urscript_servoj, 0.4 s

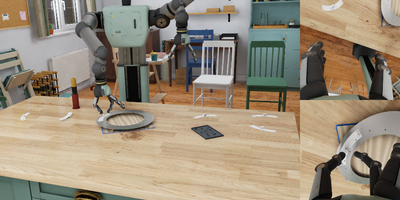R joints 87 0 -125 45 -59 24 36, 662 -64 56, 0 6 -100, -28 96 5, 21, tips 0 -21 145, 23 102 130, 0 18 147, -23 102 130. L joints -29 131 25 117 -63 25 -127, 460 364 294, 0 0 -100, 0 -100 0, 126, tips 0 76 145, 23 -74 147, 0 -74 147, -23 -74 147. Torso joints 754. Base. Camera 2376 333 622, -96 -8 -28, -7 100 -4
servoj([1.5226, -0.0074, -2.1827, 0.7774, -1.0231, 0.4140, 0.6313]) # right
rq_move(212) # right
set_thumb([0.000, -0.021, 0.145]) # right
set_index([0.023, 0.102, 0.130]) # right
set_middle([0.000, 0.018, 0.147]) # right
set_ring([-0.023, 0.102, 0.130]) # right
servoj([-0.5133, 2.2829, 0.4335, 2.0435, -1.0984, 0.4435, -2.2234]) # left
rq_move(0) # left
set_thumb([0.000, 0.076, 0.145]) # left
set_index([0.023, -0.074, 0.147]) # left
set_middle([0.000, -0.074, 0.147]) # left
set_ring([-0.023, -0.074, 0.147]) # left
set_torso([0.754])
set_base([0.000, 0.000, 0.0000])

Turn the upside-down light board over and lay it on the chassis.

servoj([1.5246, -0.0874, -2.1481, 0.7689, -1.0588, 0.3933, 0.6875]) # right
rq_move(213) # right
set_thumb([0.000, -0.020, 0.145]) # right
set_index([0.023, 0.103, 0.129]) # right
set_middle([0.000, 0.019, 0.146]) # right
set_ring([-0.023, 0.103, 0.129]) # right
servoj([-0.5138, 2.2839, 0.4343, 2.0438, -1.0983, 0.4435, -2.2222]) # left
set_base([0.000, 0.000, 0.0002])
